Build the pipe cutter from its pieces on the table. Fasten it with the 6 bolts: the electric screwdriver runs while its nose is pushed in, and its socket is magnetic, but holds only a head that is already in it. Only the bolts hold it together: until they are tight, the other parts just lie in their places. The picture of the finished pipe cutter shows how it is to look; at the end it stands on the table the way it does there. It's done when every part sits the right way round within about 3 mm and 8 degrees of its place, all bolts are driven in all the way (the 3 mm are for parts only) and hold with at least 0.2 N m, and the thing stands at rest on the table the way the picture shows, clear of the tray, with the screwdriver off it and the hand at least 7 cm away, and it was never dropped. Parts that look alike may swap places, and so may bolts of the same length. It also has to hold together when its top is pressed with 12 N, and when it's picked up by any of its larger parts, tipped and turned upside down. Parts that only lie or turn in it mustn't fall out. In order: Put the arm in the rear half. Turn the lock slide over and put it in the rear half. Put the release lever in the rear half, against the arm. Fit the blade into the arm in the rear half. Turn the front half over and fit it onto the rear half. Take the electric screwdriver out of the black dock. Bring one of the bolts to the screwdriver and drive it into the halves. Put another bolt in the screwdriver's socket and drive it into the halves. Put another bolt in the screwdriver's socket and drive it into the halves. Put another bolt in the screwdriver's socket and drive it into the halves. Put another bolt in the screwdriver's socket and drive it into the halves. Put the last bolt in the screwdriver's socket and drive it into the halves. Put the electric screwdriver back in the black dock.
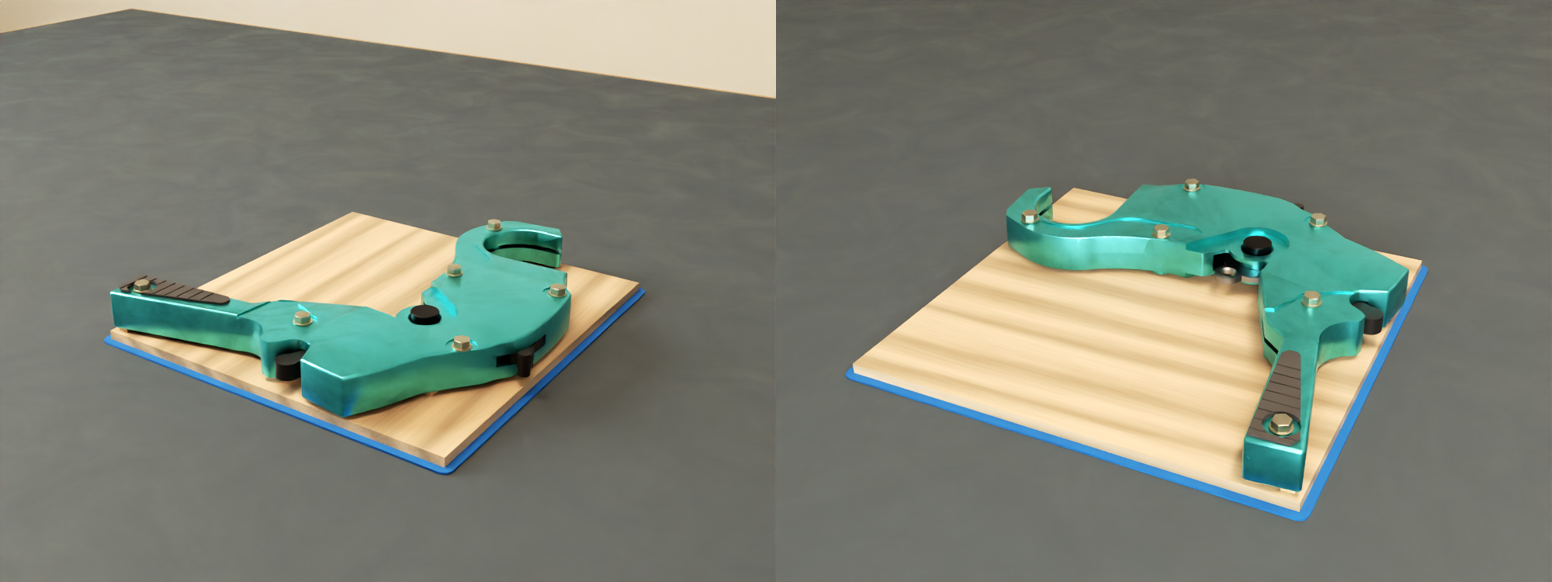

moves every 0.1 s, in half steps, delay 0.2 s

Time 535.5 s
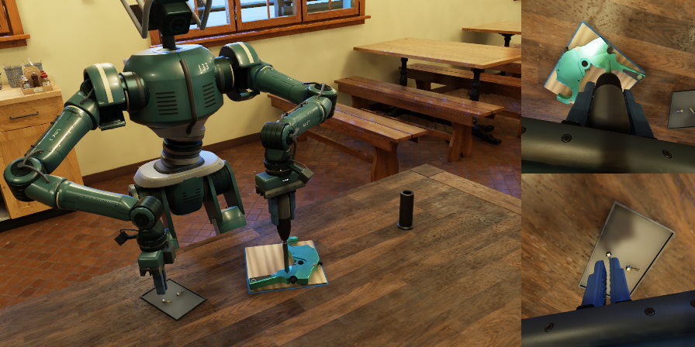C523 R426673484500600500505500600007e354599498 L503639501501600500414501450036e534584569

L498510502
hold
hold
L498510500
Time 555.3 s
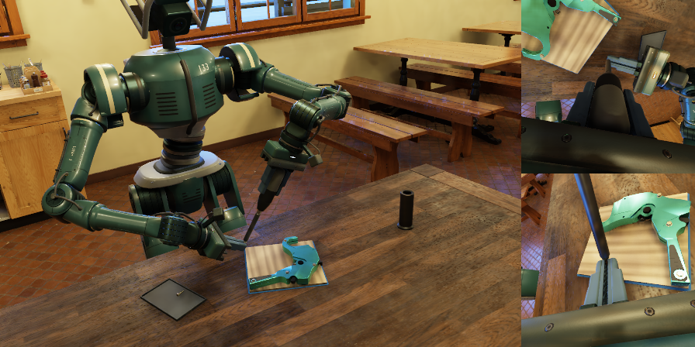C523 R475663514568554549546521414002e367621508 L494627516454589497424458450036e545590587

L492510501
hold
L496502500
L498498500
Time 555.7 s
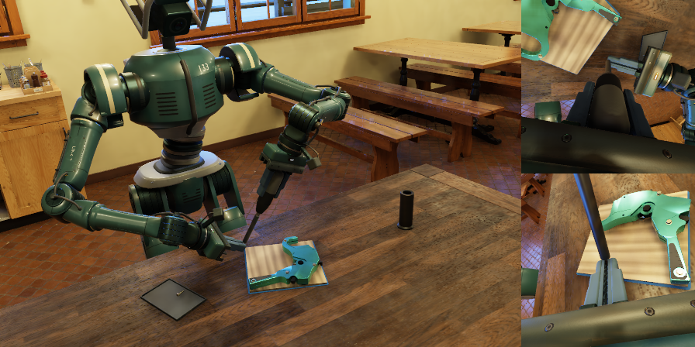C523 R475663514568555549546521414002e366621508 L493628516454589497424458450036e545591587

L500496500
L502496502
hold
L500498500
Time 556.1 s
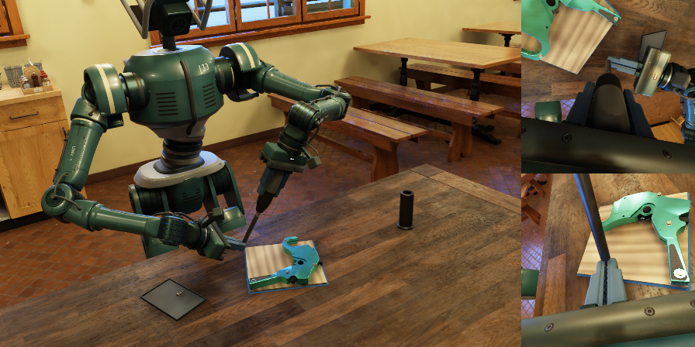C523 R475663514568554549546521414001e367621508 L493627516454588496424458450036e545591587

hold
hold
L500500500
hold
hold
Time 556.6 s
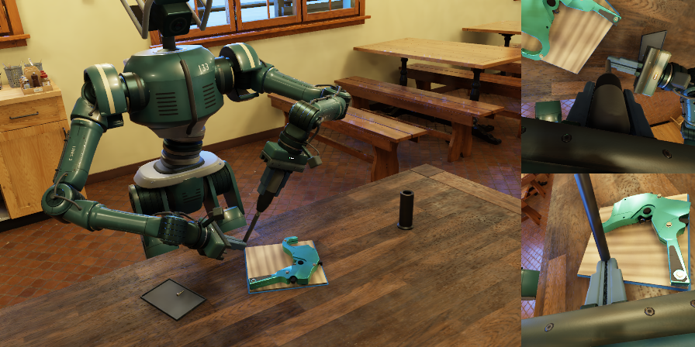C523 R475663514568554549546521414001e367621508 L493627516453588496424458450036e545591587

R500500500500500500514
R500500502500500500507
hold
hold
R500500500 L500498500498500500500
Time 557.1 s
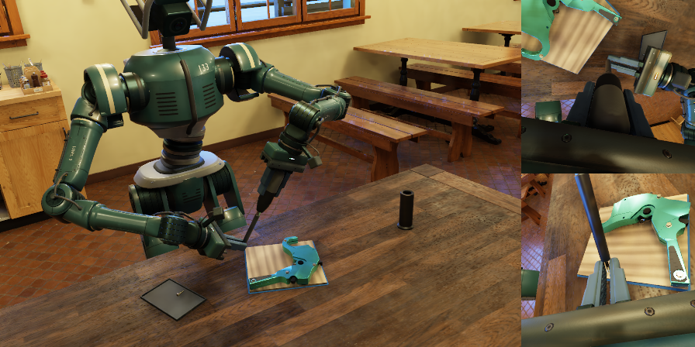C523 R475663514568554549546521414007e367621508 L493627516454588497424458450036e545591587

R491494493 L502492500
R478484483 L508486499
R456482473489494505500 L518478502500500496500
R438488469472486516500 L529474509501500492500
R430498468459478525500 L544480515502500484500
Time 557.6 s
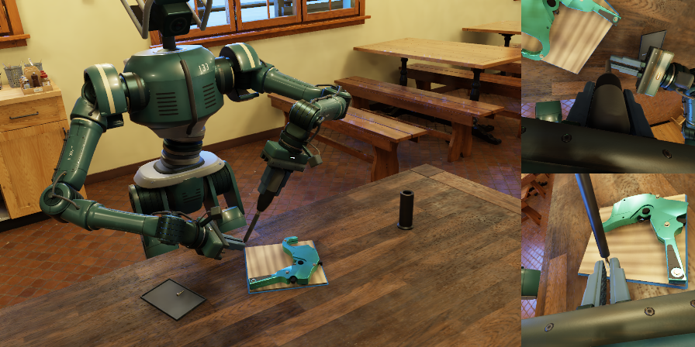C523 R471660511567556549547519414007e363619507 L495625516454589496424459450036e546589587

R428508468451474530500 L557494519501500472500
R430518470450470534500 L563506523502500466500
R430524468452468536500 L563508525504500463500e514472516
R431526464454466538500 L566510526504500465500
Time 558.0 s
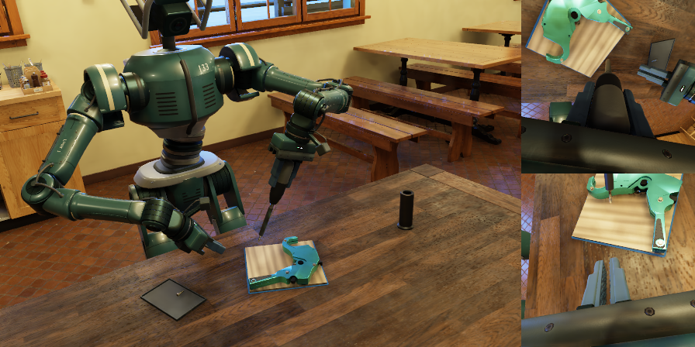C523 R456662504545582535560501420007e358609501 L506624520471596497417474450036e548585590

R431528464456464538500 L565512524502500466500
R434526468460466539500 L555518520503500471500
R436526471462468537500 L534526514502500482500
R451528478471474528500 L517526508501500490500
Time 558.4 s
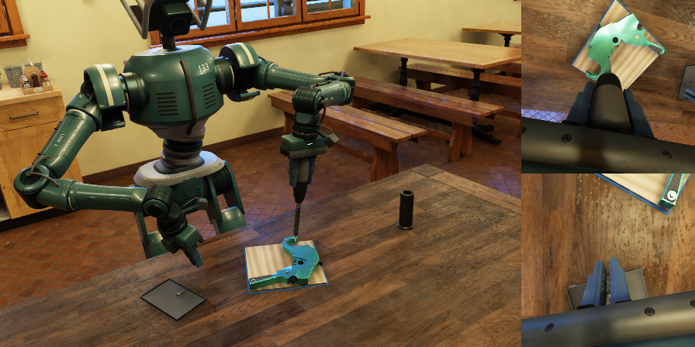C523 R442667496515598513579497439007e359603498 L519627525496600499414496449036e551581594

R473532489486486516500 L505518505
R490526497 L500508500
hold
R500502500500500500500
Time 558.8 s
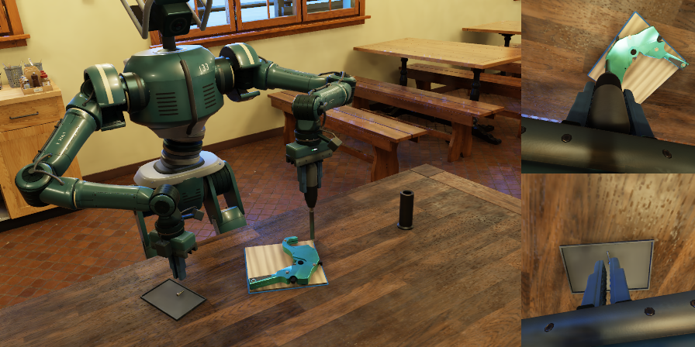C523 R435673493500600501586500449007e361604498 L521631526500600500414500449036e551583595

hold
hold
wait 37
L500502502
L500510502
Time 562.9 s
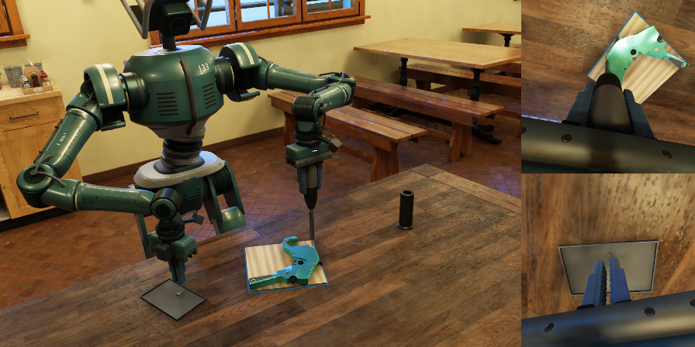C523 R435673493500600501586500449007e361604498 L521631526500600500414500449036e551583595

L500516502
L500516500
L500512500
hold
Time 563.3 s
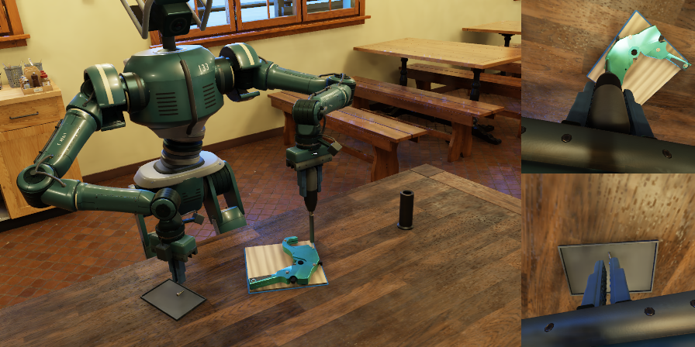C523 R435673493500600501586500449007e361604498 L521635526500600500414500449036e551584595

hold
hold
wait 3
L500504500
L500510500
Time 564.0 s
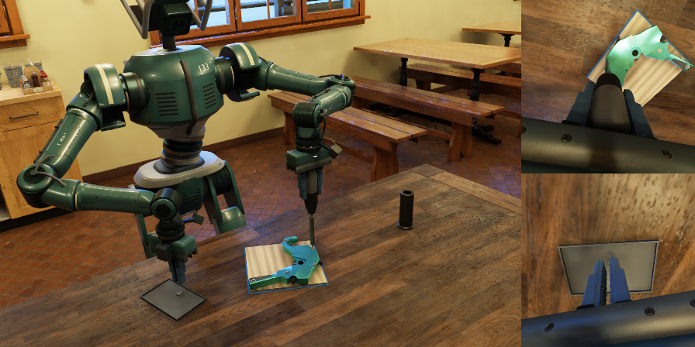C523 R435673493500600501586500449007e361604498 L521635526500600500414500449036e551584595

L500512500
L500510500
L500510500
L500510500
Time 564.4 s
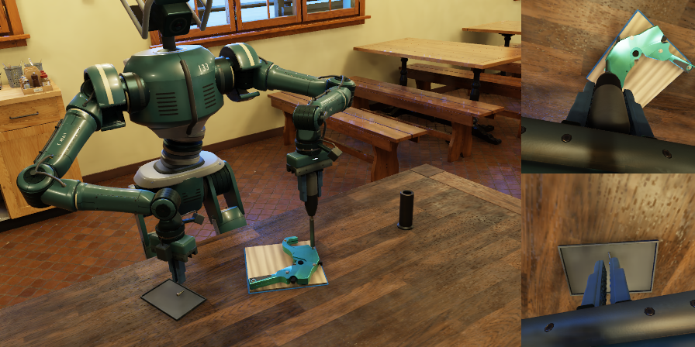C523 R435673493500600501586500449007e361604498 L522638526500600500414500449036e551585595

L500512498
hold
hold
L500508500
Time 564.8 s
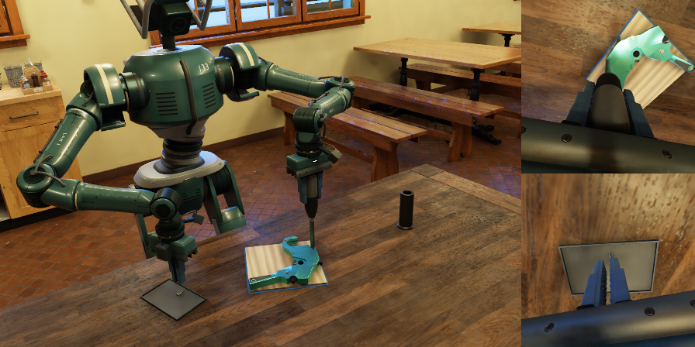C523 R435673493500600501586500449007e361604498 L521638526500600501414501449036e550586595

hold
hold
hold
L500508500
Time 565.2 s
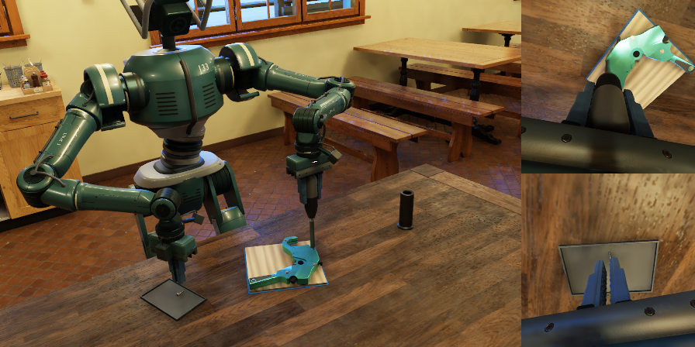C523 R435673493500600501586500449007e361604498 L521639526500600501414501450036e550586595

hold
hold
hold
L500508500
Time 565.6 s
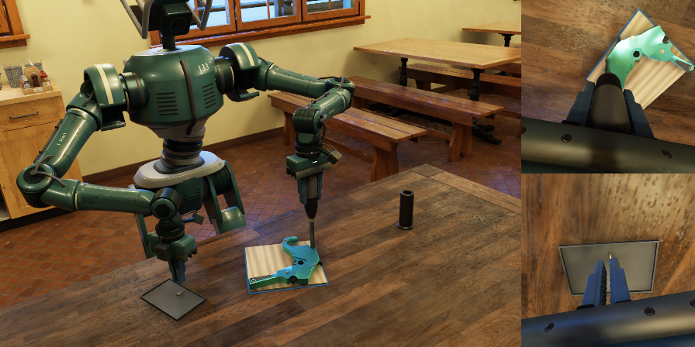C523 R435673493500600501586500449007e361604498 L521639526500600500414501449036e550586595

hold
L500508500
L500508500
L500510500
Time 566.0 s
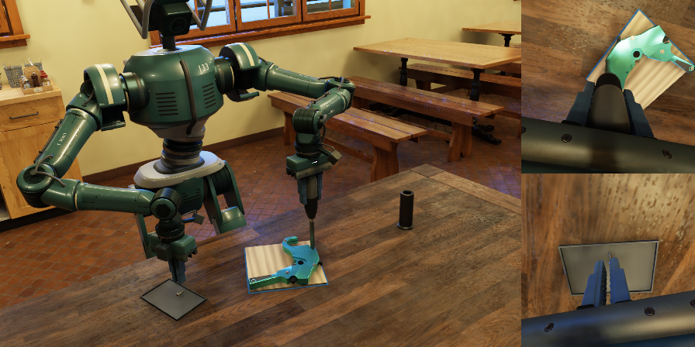C523 R435673493500600501586500449007e361604498 L521639526500600500414501449036e550586595

hold
hold
hold
L502508500
